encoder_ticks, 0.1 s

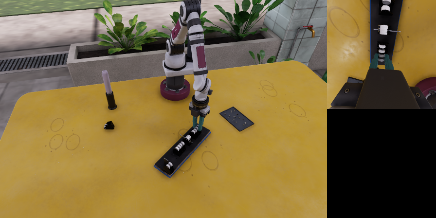R joints -5 32 117 -9 36 45, 349 29 62, -1 1 -100, -77 -64 1, 18. Camera 1053 -237 860, -73 11 -68, 18 98 -2
1994,2408,3384,1945,2463,2562,18

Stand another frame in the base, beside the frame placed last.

1996,2412,3383,1947,2458,2561,0
